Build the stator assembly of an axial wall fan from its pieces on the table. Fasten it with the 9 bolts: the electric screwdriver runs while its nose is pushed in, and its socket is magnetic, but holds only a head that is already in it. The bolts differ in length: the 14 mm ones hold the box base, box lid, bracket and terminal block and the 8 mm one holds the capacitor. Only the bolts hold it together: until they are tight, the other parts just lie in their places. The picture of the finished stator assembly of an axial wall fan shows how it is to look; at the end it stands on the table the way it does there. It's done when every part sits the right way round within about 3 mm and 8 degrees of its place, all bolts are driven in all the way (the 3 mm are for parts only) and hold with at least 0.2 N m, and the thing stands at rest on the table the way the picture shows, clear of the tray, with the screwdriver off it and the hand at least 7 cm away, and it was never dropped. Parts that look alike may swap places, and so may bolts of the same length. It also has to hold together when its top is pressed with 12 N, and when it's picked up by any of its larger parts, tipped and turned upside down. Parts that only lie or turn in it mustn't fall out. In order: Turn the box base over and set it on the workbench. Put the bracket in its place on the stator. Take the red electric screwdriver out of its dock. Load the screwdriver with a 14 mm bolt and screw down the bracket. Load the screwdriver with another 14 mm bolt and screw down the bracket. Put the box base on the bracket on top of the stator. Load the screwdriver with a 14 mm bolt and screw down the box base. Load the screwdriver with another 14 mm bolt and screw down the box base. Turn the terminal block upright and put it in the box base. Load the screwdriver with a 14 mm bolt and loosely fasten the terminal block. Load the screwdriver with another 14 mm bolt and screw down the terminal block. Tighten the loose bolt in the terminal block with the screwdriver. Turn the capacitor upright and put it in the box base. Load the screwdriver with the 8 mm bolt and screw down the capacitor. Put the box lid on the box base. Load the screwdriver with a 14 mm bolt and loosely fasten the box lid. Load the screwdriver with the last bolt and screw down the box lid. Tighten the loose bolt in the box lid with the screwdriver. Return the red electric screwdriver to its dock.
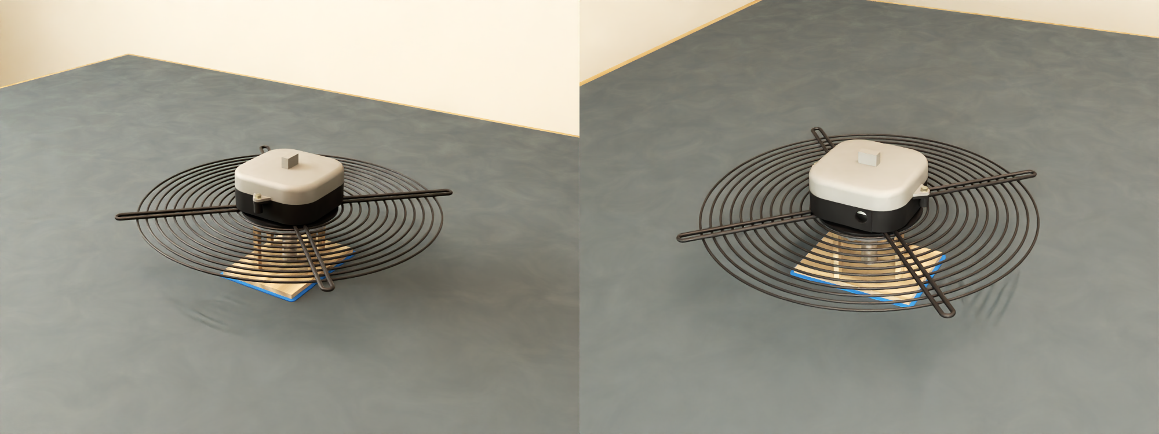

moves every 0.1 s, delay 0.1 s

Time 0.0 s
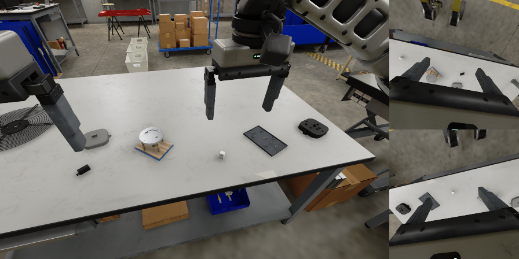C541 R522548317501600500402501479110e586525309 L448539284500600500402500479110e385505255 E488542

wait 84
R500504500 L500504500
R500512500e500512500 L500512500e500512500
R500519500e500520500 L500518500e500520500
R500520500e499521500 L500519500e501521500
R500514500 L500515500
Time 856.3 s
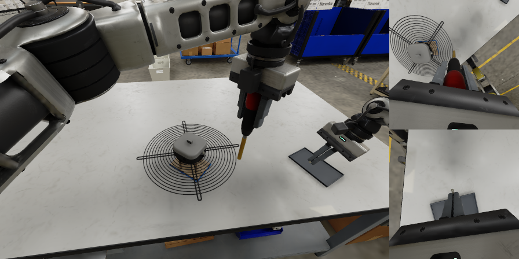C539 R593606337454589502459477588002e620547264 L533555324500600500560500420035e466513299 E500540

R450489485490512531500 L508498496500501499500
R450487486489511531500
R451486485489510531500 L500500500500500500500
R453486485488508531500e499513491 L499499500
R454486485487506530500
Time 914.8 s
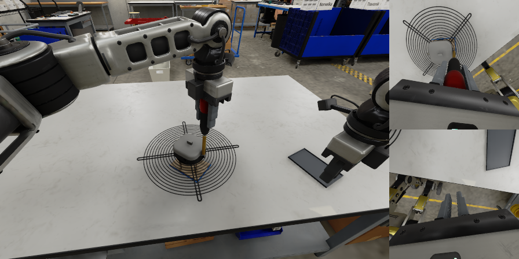C539 R576580305501600500587499550014e626536255 L508567339500600500560500420035e445522305 E500540

hold
hold
hold
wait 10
L500504500500496499500
L501502500500486499500
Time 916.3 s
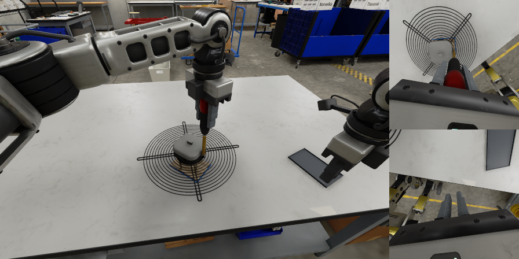C539 R576580305501600500587500550014e626536255 L508567339500600500560500420035e445522305 E500540

L501501500500482499500
L501500500500489500500
L501497500
L500491499
L500486499
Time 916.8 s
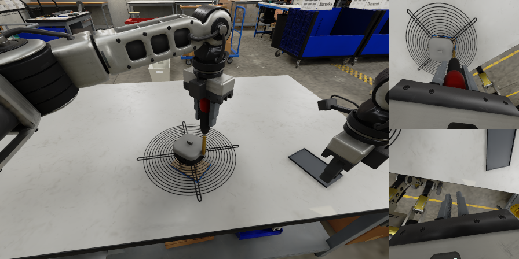C539 R576580305501600500587500550014e626536254 L508566339500600500574501432035e445521304 E500540

L500488499
L500496500
hold
hold
hold
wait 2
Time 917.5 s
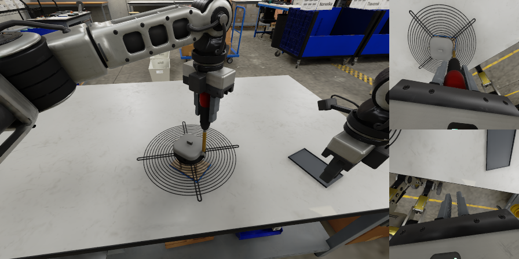C539 R576580305501600500587500550014e626536254 L508562339500600501574500432035e445519304 E500540

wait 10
L498496499
L495485498
L488479495500501500500
L472485490500502500500
L457494485500503500500
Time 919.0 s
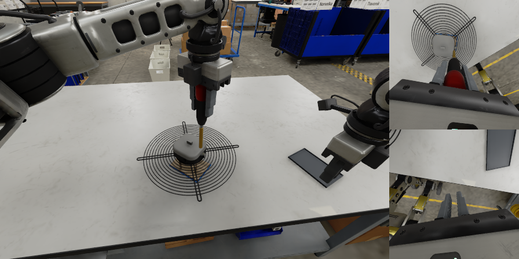C539 R576580305501600500587500550014e626536254 L504557337500600501573500432035e443517304 E500540

L451497483499504499500
L451498483499504500500e449498487
L451499483499504501500e451491481
L450499483499504500500
L450497483499504500500
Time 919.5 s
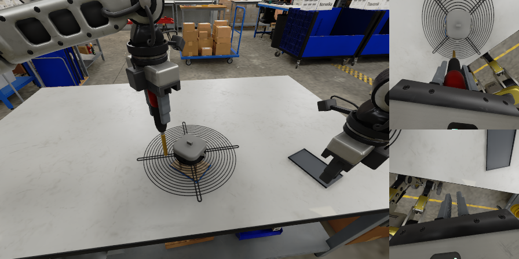C539 R576580305501600500587500550014e626536254 L478556328500600501568500427035e417515298 E500540

L450495484500504500500
L451496483500504500500
L452497482499504500500
L454498482499504501500e466503468
L460498484500504501500
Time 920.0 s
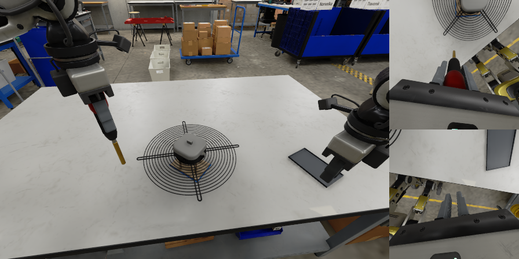C539 R576580305501600500587500550014e626536254 L451554319501600500562499422035e394518283 E500540

L471498489
L482499493499501500500
L492499497499501500500
hold
hold
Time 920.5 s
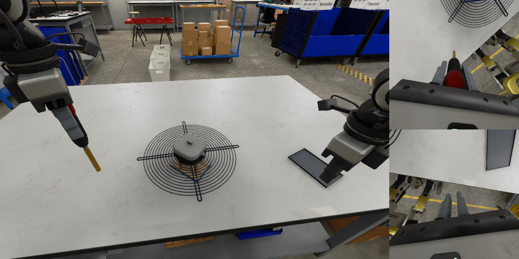C539 R576580305501600500587500550014e626536254 L440554315501600500559499420035e384520273 E500540

hold
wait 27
R499500501 L499499499 B498500504
R496500503500499500500 L496499497500499500500 B493500514
R491500507500497500500 L490499493500497500500 B486500528
R485499510500495500500 L484499489501495500500 B479499540
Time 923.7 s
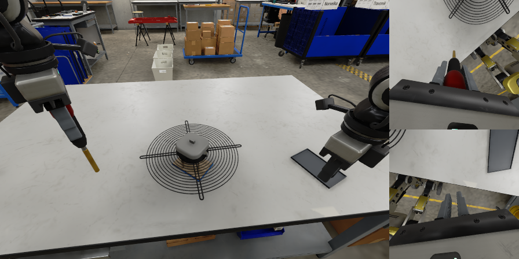C539 R574580306500600500586500551014e626537255 L439554314501600499560499420035e384520274 E500540

R482499512500495500500 L481499487501494500500 B474499551
R483499512501495500500 L482498487500495500500 B469498560
R484500510501495500500 L484499489500496500500 B466498568
R486500508500496500500 L487499490500496500500 B463498573
R489500507500497500500 L490499492500497500500 B462497576
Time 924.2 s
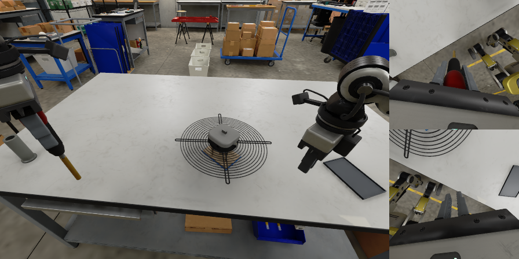C539 R566580312500600500581500559014e622539264 L430554308501600501567500426035e380522269 E500540

R493500504 L494499494499498500500 B461497576
R498500502500499500500 L498498497 B462497574
R501500500 L501499500 B465498570
R504500497500501500500 L504499503500501501500 B469498563
R508500495500502500500 L508499506500502501500 B473498555
